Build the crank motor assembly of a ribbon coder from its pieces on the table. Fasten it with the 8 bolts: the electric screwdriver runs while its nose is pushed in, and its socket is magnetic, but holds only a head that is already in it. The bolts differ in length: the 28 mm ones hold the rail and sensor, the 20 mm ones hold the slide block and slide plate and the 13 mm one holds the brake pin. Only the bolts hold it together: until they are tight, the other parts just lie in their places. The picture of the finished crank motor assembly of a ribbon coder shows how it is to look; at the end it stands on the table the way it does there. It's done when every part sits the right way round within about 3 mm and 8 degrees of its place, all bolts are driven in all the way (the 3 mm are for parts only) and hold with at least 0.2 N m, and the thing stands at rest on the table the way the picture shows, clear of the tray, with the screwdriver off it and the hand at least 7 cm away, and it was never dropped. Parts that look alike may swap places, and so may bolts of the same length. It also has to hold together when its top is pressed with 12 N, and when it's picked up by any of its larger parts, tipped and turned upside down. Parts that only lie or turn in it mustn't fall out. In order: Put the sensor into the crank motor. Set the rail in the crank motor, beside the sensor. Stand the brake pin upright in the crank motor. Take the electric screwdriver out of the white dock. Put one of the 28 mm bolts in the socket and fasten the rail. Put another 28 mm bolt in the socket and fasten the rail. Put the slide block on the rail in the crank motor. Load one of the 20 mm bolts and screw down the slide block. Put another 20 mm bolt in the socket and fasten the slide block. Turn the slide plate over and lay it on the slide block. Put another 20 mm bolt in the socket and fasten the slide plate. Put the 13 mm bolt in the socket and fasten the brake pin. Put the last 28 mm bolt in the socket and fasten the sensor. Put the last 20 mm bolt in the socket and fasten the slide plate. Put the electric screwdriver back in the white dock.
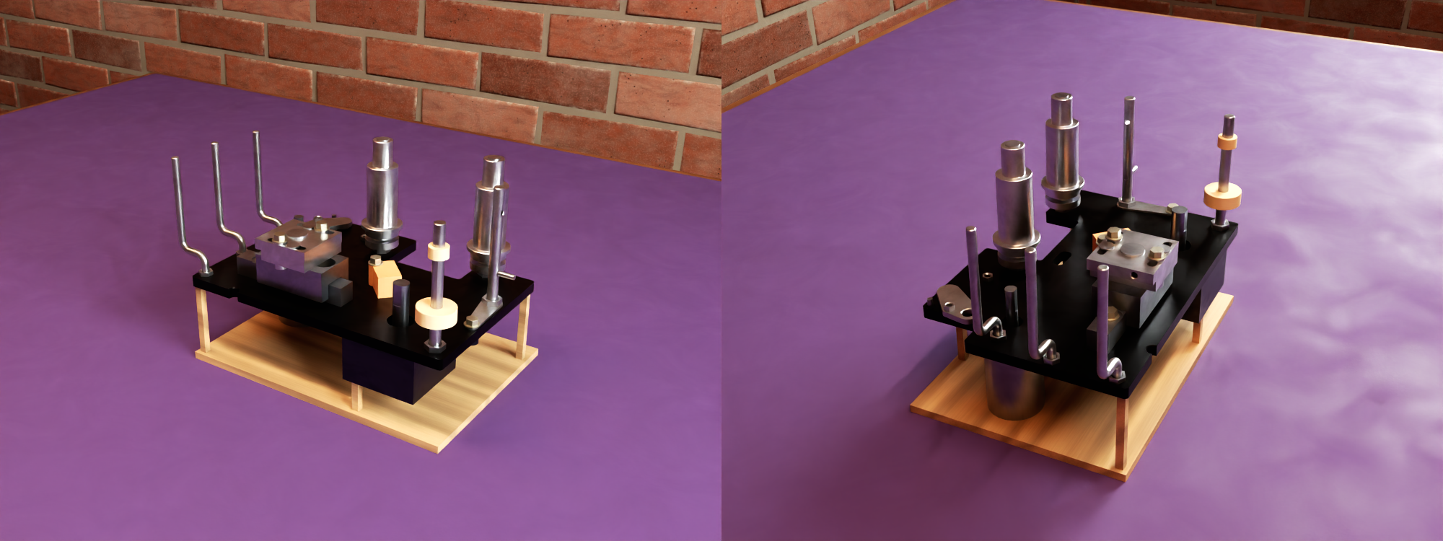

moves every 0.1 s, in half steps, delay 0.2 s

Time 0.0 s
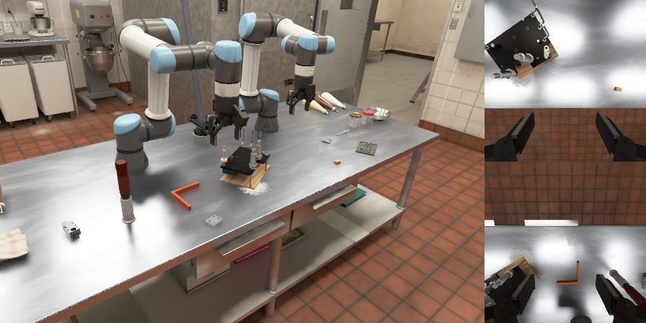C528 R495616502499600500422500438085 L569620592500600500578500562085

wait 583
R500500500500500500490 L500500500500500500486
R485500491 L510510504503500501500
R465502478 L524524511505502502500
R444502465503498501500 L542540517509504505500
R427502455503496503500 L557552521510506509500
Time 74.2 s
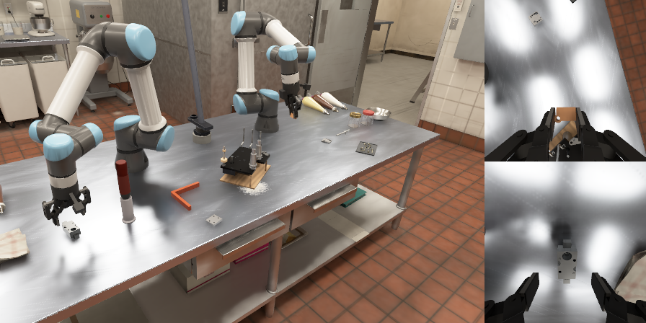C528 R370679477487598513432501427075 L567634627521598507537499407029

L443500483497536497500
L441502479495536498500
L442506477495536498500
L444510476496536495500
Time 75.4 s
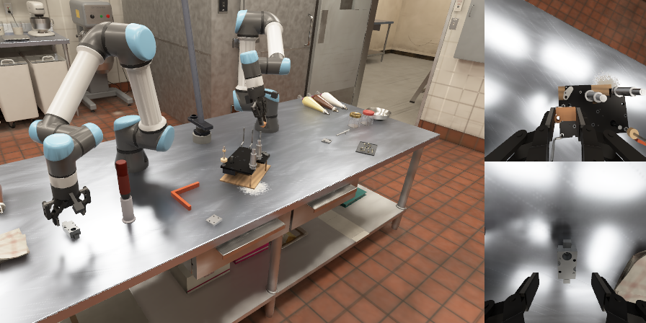C528 R370679477487598513432501427075 L531640611526594480456493411029

L468536461494534492500
L466538460494536492500
L467540458494536492500
L469540459494534492500
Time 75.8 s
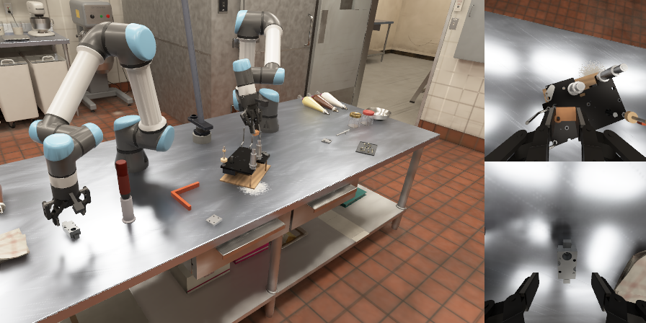C528 R370679477487598513432501427075 L522648601525592469431494428029

L470538461493534490500
L472534464493532490500
L476532469494526492500
L483532475496520495500
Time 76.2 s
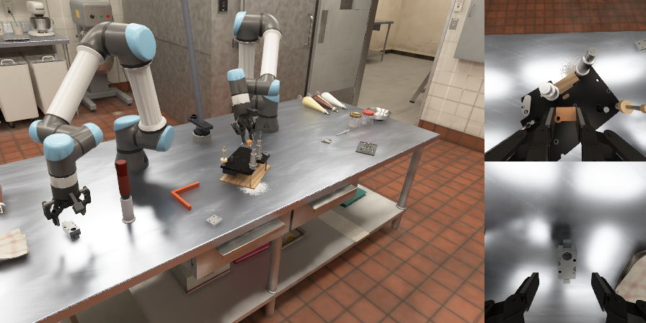C528 R370679477487598513432501427075 L515656592522589460414498448029

L488532483497514497500
L493536490
L496538495
L497530497
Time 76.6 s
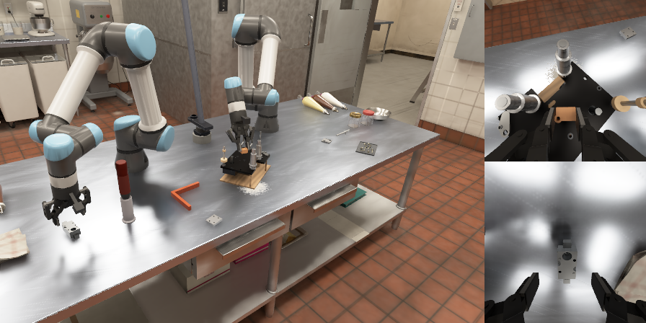C528 R370679477487598513432501427075 L512663588520587455408501460029

L499522498
hold
hold
hold
